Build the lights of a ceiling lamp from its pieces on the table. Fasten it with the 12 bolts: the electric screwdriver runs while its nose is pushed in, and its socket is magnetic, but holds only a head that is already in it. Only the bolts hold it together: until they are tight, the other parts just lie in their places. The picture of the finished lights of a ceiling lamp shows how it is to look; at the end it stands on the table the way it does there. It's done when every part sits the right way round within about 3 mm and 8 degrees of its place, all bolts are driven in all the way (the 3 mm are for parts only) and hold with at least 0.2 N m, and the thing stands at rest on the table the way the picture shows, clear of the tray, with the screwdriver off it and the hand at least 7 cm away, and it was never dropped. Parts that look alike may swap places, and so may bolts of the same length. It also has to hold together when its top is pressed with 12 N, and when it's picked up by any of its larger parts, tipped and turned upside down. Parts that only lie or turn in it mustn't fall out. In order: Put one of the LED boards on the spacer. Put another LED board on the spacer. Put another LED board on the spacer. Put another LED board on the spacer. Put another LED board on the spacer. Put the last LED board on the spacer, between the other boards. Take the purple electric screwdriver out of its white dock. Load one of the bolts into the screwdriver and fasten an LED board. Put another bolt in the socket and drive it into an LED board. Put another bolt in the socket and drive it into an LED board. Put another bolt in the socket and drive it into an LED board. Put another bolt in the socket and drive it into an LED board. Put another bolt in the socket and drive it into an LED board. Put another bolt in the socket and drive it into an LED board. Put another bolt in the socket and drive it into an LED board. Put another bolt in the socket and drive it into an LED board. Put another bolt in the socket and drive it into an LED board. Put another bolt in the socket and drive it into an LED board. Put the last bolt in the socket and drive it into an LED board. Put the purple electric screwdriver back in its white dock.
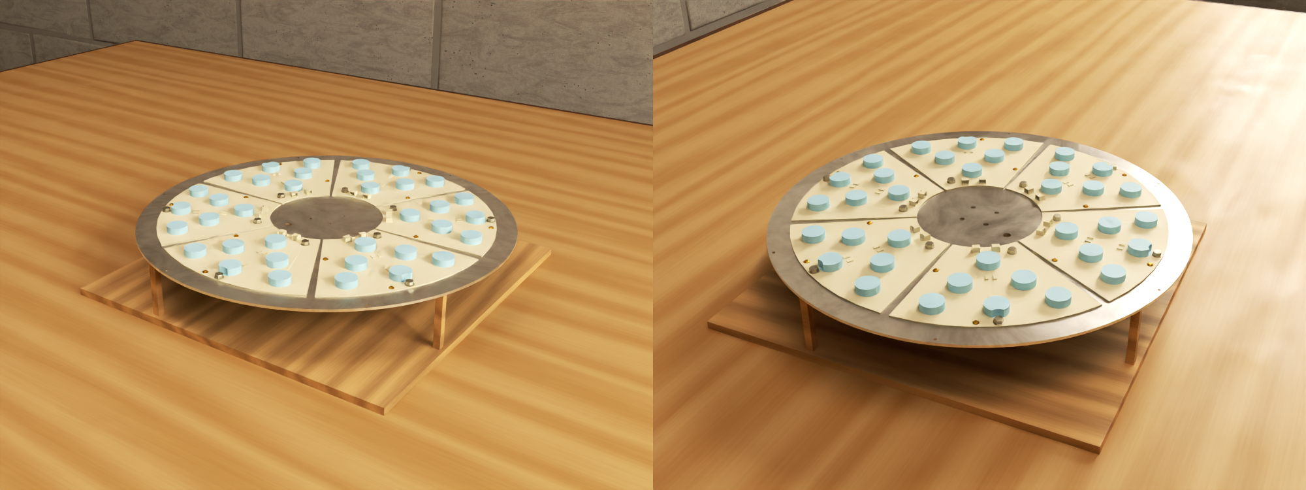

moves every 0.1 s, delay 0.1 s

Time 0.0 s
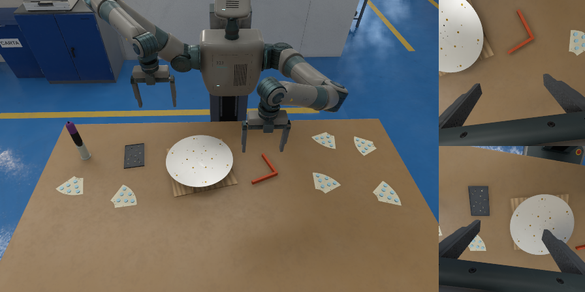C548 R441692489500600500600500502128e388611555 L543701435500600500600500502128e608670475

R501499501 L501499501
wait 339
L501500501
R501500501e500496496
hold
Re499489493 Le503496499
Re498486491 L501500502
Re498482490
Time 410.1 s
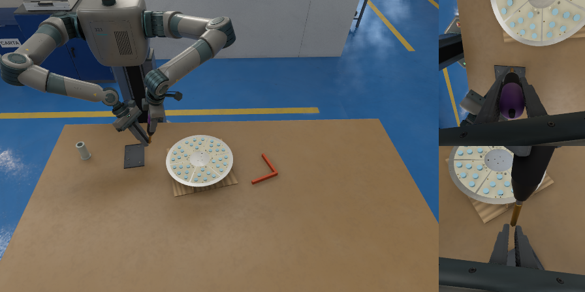C548 R421746484548584477454501411012e313652497 L432711478474595517526524407035e505633529

R497499502 L500496500
R492498505501502500500 L502493500
R486497508504505500500 L505489500
R481500512510514501500 L512489501499500499500
R478505515516523502503 L519491502498500497500
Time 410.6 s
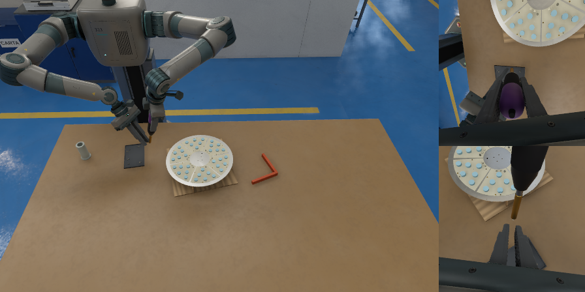C548 R419745486547585477451504413012e311652497 L434709477474595517526524407035e505633530

R479510516519529504500 L528497505497500495500e511497511
R481512516520532505495 L535501508496500494500
R483513515519534506500 L539503511495500492500
R485514514518535506500 L540504514494500491500e518497522
R487514512517536507500 L540505514494500490500
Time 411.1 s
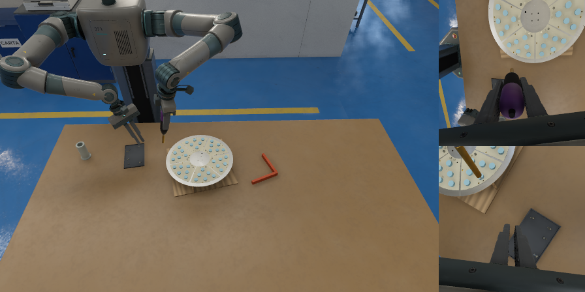C548 R410751492533593484417521448010e310655497 L448710479482598511528516405035e512632537

R487514511516536507500e515510499 L540507513494500490500
R487514512514536508500 L540508512494500490500e517502521
R487514511512536509500 L539509511495500491500
R487517513511537509500e517512500 L535512510496500493500
R487516512510537510500 L529513506497500495500
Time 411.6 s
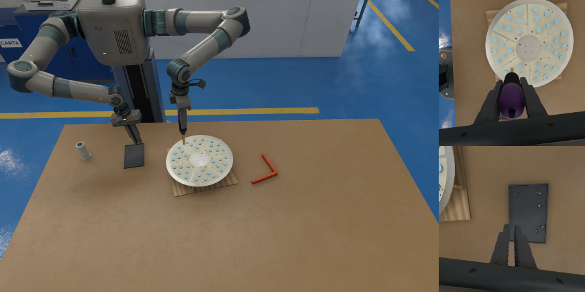C548 R405757497516598493401516505010e315660496 L466714484496600502530503405035e521632547

R487520511508535510500 L519515504e507508507
R488523510507531509500 L511515503
R491521507504521506500 L504512502
R495516504502511503500 L500509501
R498508501
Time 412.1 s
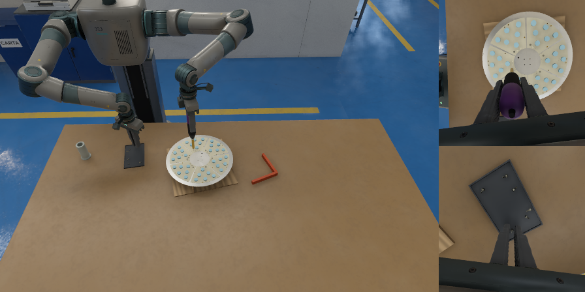C548 R401767501501600500413501549010e322665496 L473721485499600500530500405035e524635551

hold
hold
hold
hold
R499499501
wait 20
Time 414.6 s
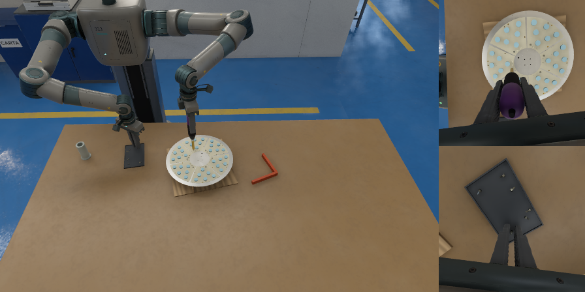C548 R401768501501600500414501550010e322667497 L473722485499600500530500405035e524636551

hold
hold
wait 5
R499501501 L499498501
R499503501500499500500 L499499501
R499505501 L499500501
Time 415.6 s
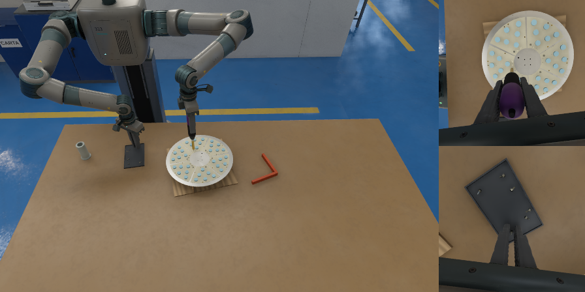C548 R401769501501600500414501550010e322667497 L473722485499600500530500405035e524636551

R499505501 L498500501
L498500502
R498501501 L498500502
R498501501 L498500502
R498502502 L499500501
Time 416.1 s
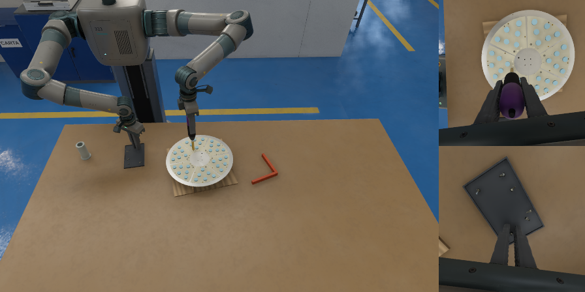C548 R400770501501600500413501550010e322669497 L473723485499600500530500405035e524637551

L499500501
R499501501 L499501501
hold
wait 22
R500500500500500500497
hold
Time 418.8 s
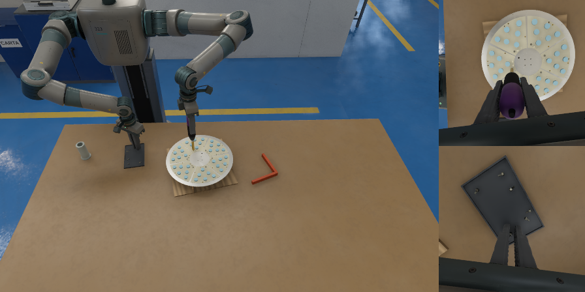C548 R400771501501600500413501550010e322669497 L473724485500600500530500405035e524637550

R500500501500500500505
R499500501499500500505
hold
hold
hold
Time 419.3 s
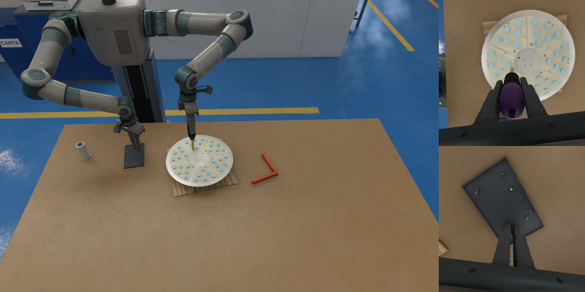C548 R400771501501600500413501550006e323669497 L473724485500600500530500405035e524637550

hold
L499500501
L499497501
L500496501
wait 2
L499498501
R498499500
R497498498 L499500500
R495496494 L499500500
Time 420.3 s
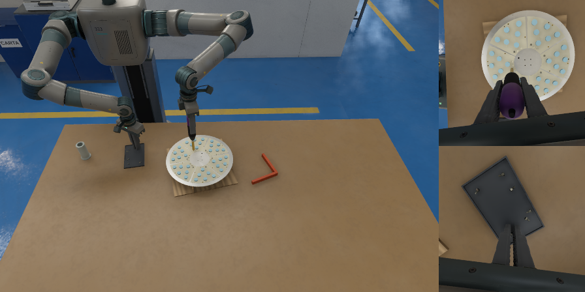C548 R400771501501600500413501550006e323669497 L473724485499600500530500405035e525637551

R493496490 L499501501
R493497488
R495500491
R497502496
hold
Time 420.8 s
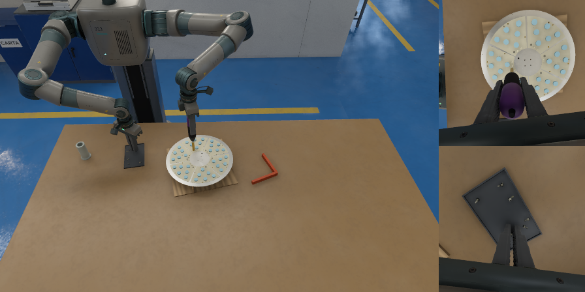C548 R398770497501600500413501550006e320668497 L473725485499600500530500405035e525637551

R499501501500500500514
R499500501500500500504
R499499501500500500495
hold
hold
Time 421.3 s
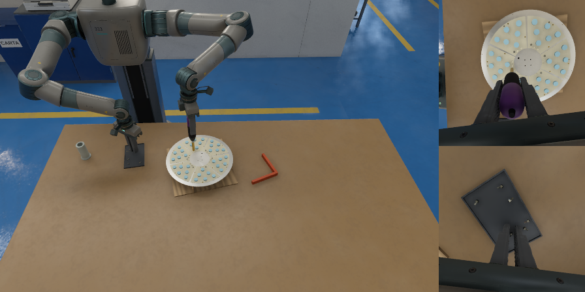C548 R398771497500600500413500550012e320669497 L473725485499600500530500405035e525637551

R500499501500500500496
hold
R499499501 L499498501499500499500
hold
hold
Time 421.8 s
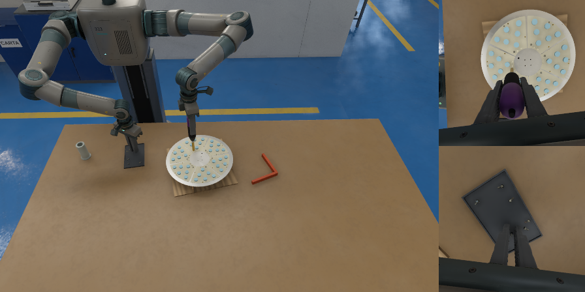C548 R398771497500600500413500550011e320669497 L473725485499600500530500405035e525637551

hold
hold
hold
hold
hold
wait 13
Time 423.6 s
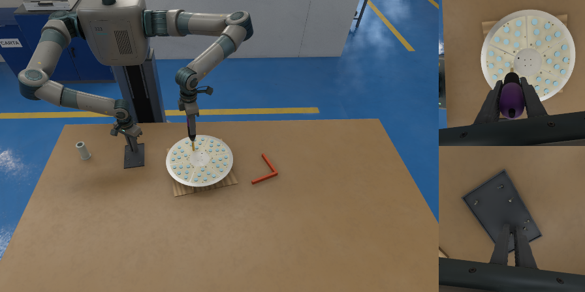C548 R398771497500600500413500550011e320669497 L473725485499600500530500405035e525637551

hold
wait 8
R501499504 L499500501
R504498510500502499500 L499502501
R506497514500503499500 L499505501
R506498514500503500500e509498500 L499506500
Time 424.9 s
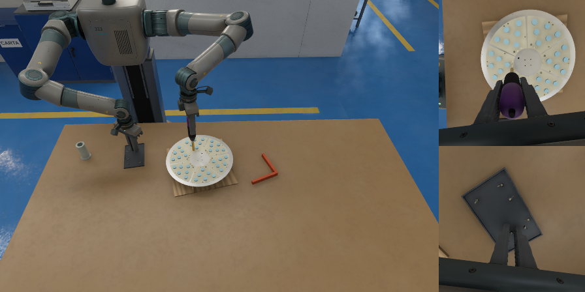C548 R399771498501600500414501550011e321669497 L473725485500600500530500405035e525637551

R504499510500502500500 L499506500e497501496
R503500505
R501500502 L499505501
R500502501
L499506501
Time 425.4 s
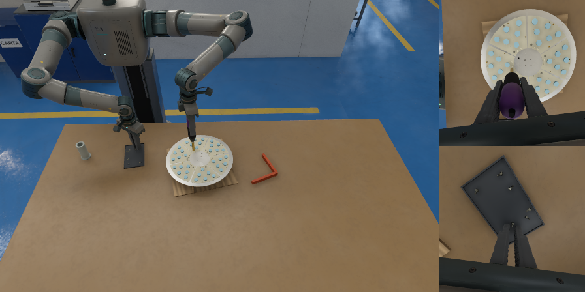C548 R401771502501600500415501553011e323668497 L473726485500600500530500405035e524637550

R500500500
L500507501
hold
hold
hold
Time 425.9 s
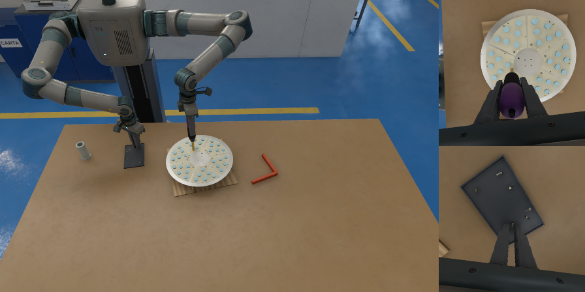C548 R401771502501600500415501553011e324668497 L473726485500600500530500405035e524637550

L500507501
hold
L500507501
hold
L500507501
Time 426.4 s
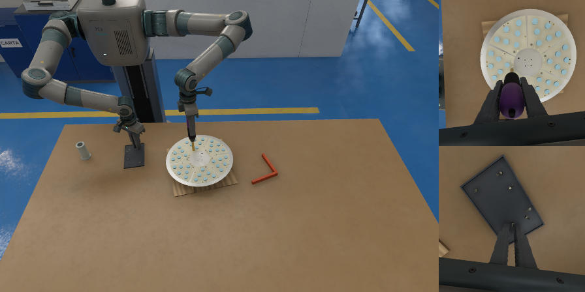C548 R401771502501600500415501553011e324668497 L473726485500600500530500405035e524637550

hold
hold
hold
hold
hold
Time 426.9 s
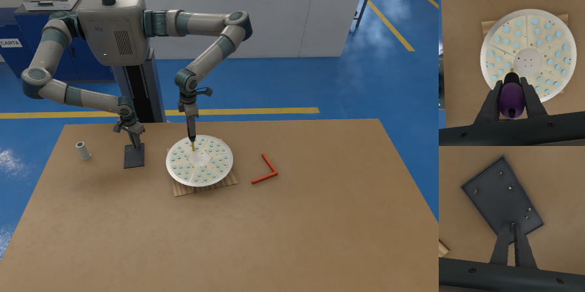C548 R401771502501600500415501553011e324668497 L473726485500600500530500405035e524638550

hold
hold
hold
hold
L499492501
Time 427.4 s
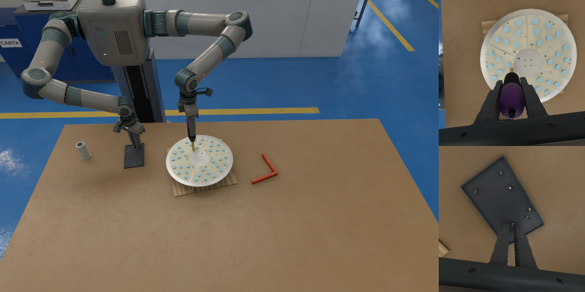C548 R401771502501600500415501553011e324668497 L473726485500600500530500405035e524638550

L499471502
L497463501
L495470501
hold
hold
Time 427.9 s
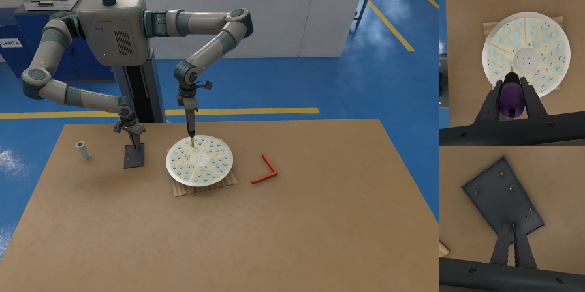C548 R401771501501600500415501553011e323668497 L473718485500600499530499405035e524635552

hold
hold
hold
hold
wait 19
R499500501500500500497
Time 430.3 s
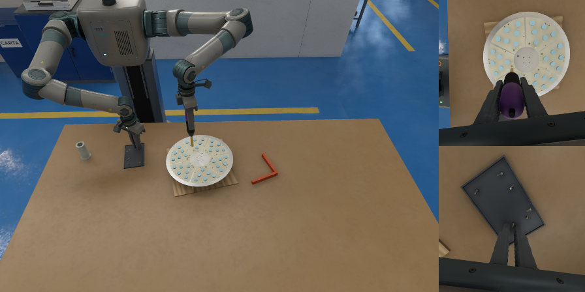C548 R401771501501600500415501553011e323668497 L472717485500600499530499405035e524634551

hold
R500500500500500500497
hold
hold
hold
hold
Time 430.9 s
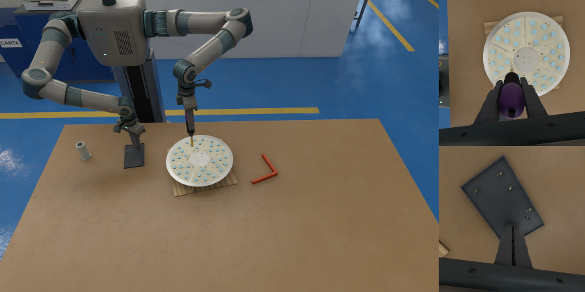C548 R401771502500600500415500553002e324668497 L472717485500600499530499405035e524634551

R500500501500500499505
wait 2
R499500501
R499499501
R499496501
R499494501
R499491501
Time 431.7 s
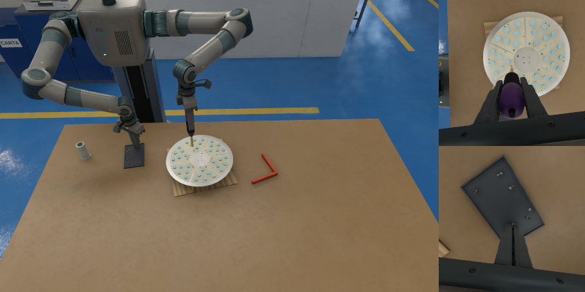C548 R401771502501600500415501553002e323668497 L472717485500600499530499405035e524635551

R499490501
R499491501
R499493501
hold
hold
